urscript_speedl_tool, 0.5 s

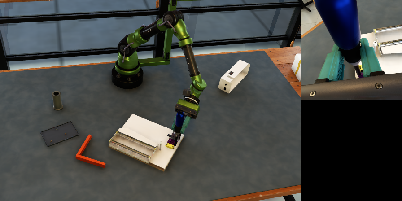R 194 1109 1038, -40 42 -81, -90 0 44, 30. Camera 1243, 5 68 73, 100 -7 0

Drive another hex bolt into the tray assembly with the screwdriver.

speedl(in_tool([0.000, 0.000, 0.000, 0.00, 0.00, 0.00]), a=5)
rq_move(202)
